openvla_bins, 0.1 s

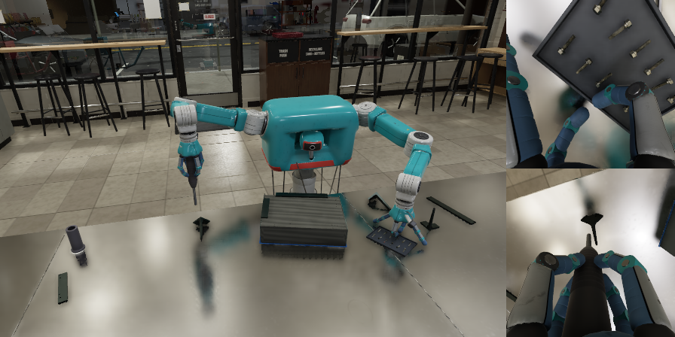R -220 12 1198, 3 89 45, 65 32 -69, 24, tips 0 -18 122, 15 0 123, 0 20 122, -23 0 122. L 543 245 1232, 3 89 45, -74 32 -59, 10, tips 0 12 111, 96 0 109, 0 -12 111, -94 0 110. Base. Camera 793, -3 -89 -45

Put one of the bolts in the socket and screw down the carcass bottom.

128 128 128 128 128 128 20 128 128 128 128 128 128 128 128 128 128 128 128 128 129 128 128 128 128 21 128 128 128 128 128 128 128 128 128 128 128 128 128 128 128
